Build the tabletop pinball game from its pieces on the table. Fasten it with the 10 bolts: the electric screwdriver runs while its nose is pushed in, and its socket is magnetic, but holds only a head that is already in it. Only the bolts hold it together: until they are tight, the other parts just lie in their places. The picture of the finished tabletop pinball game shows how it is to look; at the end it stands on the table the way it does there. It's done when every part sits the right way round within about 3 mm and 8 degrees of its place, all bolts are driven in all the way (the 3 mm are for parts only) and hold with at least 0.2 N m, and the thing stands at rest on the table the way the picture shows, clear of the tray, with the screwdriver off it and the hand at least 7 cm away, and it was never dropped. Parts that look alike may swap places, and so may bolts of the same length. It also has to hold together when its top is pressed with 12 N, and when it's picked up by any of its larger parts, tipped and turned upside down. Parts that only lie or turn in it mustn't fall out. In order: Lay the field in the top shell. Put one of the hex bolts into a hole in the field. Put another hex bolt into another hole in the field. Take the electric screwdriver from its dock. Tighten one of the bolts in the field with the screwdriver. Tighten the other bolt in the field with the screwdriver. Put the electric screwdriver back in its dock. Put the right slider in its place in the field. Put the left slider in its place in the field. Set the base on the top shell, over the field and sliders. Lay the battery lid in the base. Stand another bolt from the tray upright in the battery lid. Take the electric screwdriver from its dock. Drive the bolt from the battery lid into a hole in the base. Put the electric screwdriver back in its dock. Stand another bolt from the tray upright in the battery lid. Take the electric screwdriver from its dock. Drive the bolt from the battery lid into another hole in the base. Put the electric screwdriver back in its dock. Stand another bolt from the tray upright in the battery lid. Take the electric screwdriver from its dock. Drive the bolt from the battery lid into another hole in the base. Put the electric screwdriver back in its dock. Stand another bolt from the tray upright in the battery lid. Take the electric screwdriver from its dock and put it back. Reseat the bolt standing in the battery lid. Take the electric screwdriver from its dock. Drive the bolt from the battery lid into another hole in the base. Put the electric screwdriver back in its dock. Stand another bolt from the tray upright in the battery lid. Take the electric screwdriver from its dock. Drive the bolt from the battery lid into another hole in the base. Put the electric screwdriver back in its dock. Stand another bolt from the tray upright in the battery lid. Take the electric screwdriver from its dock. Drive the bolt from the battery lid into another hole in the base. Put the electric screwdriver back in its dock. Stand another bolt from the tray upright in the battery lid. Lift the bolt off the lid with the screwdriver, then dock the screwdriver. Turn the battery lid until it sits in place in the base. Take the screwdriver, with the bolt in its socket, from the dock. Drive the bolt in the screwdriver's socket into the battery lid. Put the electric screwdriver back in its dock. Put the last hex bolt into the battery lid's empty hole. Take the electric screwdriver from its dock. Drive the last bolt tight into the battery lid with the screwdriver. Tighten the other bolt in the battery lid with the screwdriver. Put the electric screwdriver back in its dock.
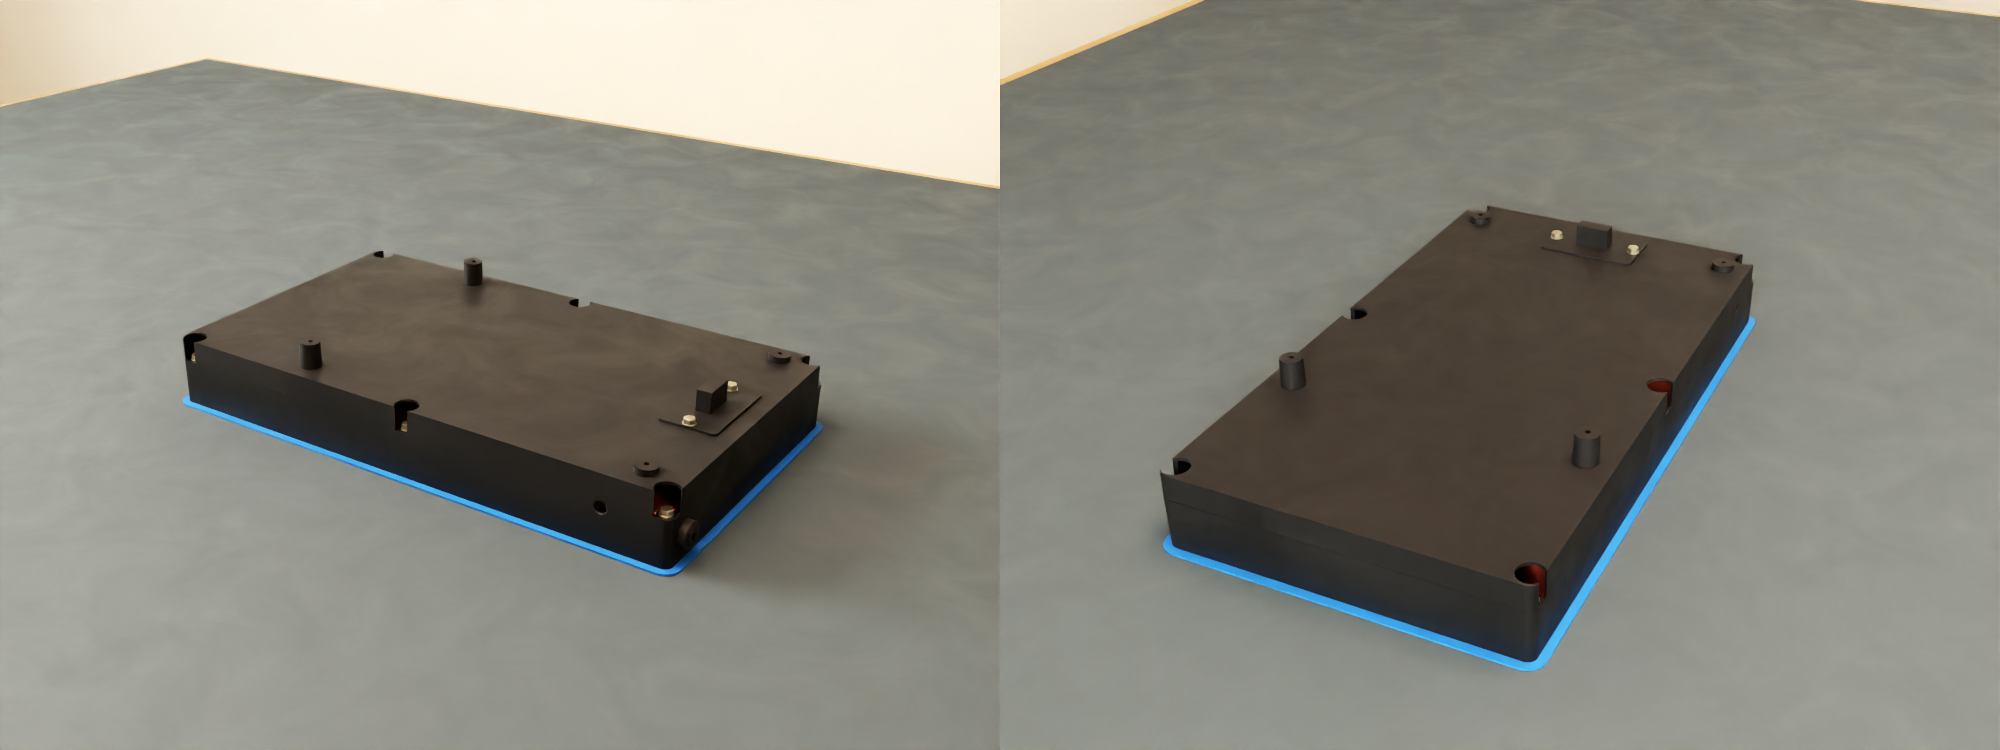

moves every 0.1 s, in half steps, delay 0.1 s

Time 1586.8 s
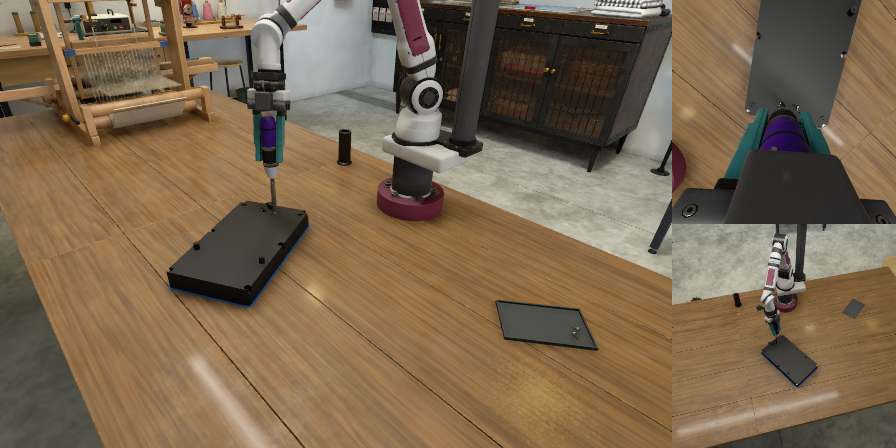C532 R468596466497598479402501521034

hold
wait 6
R501502498500488500500
R503502499500466500500
R504502500500450500500
R504502500500444500500
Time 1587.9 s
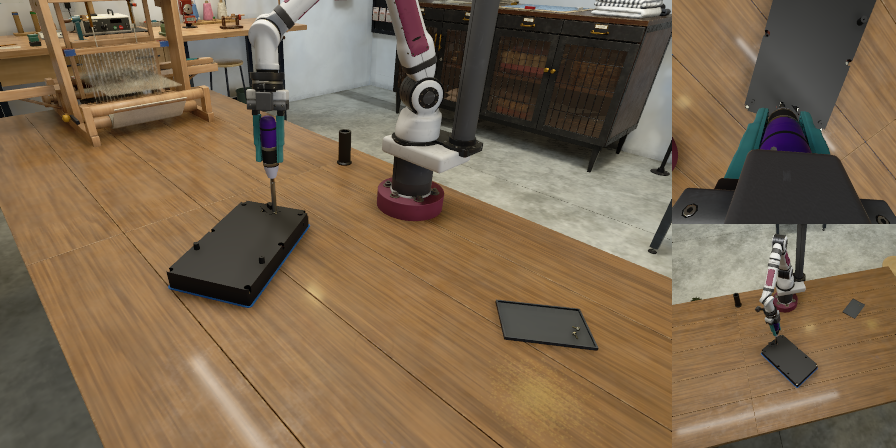C532 R468596465500598479400502505034

R502502501499464502500
R498500499499508502500
R496500500500542500500
R496502500500552500500
R496502500500554500500
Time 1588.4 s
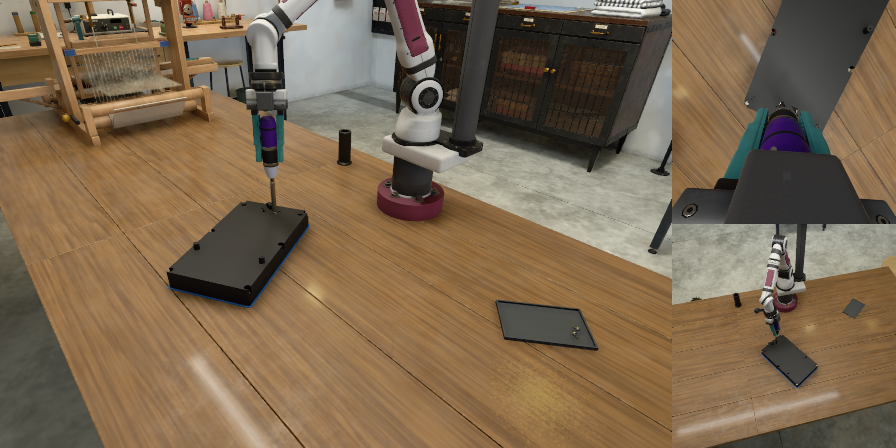C532 R468596466500598479400501506034

R496502500500554500500
R495502502500554500500
R496498503500556500500
R498498504500534500500
R502498501500490500500
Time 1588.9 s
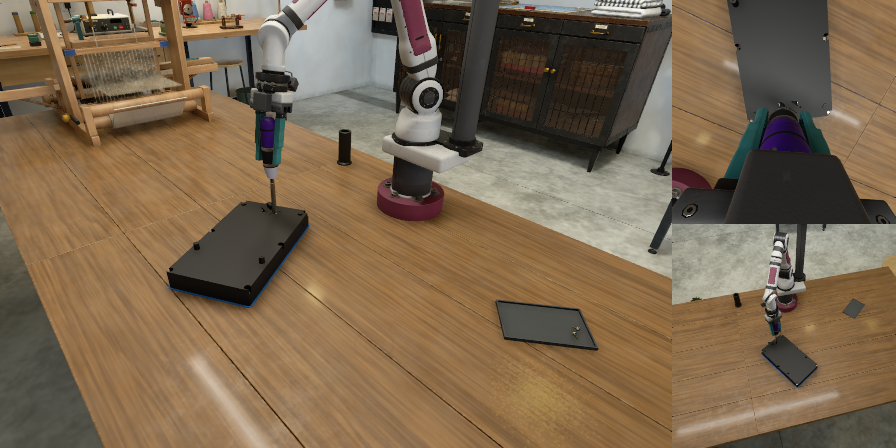C532 R467596466490598482415501553034

R503500499500458500500
R504500497500446500500
R503502499500454500500
hold
R500498500500494500500
